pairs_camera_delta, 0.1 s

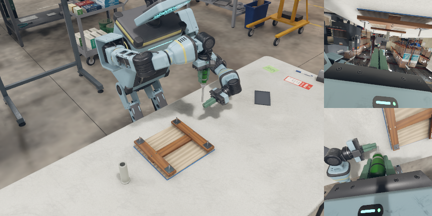R 213 -150 1531, 4 80 60, -86 34 -39, 31. L 239 -15 1644, -83 51 -23, 48 44 -76, 2. Base. Camera 1122, -4 -80 -60

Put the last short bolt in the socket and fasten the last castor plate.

R: position x=+0 y=-1 z=+0 grip=-31 | L: position x=-8 y=+3 z=-4 rotation rx=+3.2 ry=-3.8 rz=+2.3 grip=-1 | base forward=+0 left=+0 turn_left=+0.0
